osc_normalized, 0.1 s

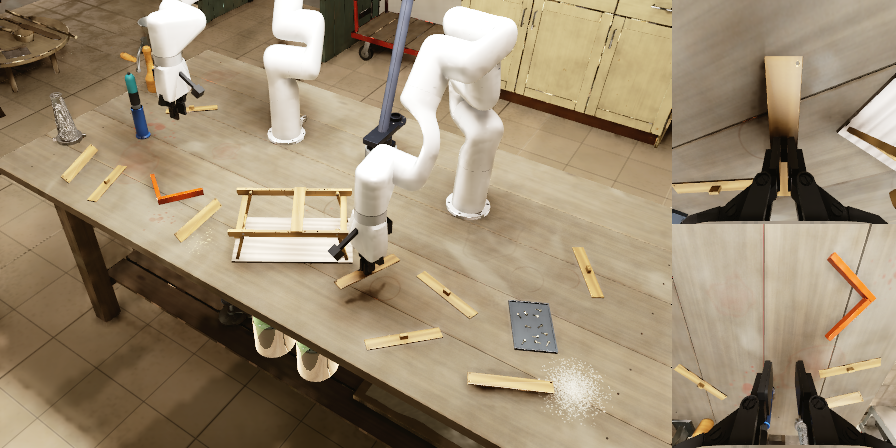R 370 -480 200, 0 0 -100, 100 7 0, 24. L 490 256 77, 0 0 -100, -38 -93 0, 7. Camera 1419 793 1126, -63 -42 -65, -56 83 0

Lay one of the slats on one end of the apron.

[0.000, 0.000, 0.000, 0.000, 0.000, 0.000, 0.46, -0.041, -0.047, 0.098, 0.005, -0.004, -0.201, 0.99]
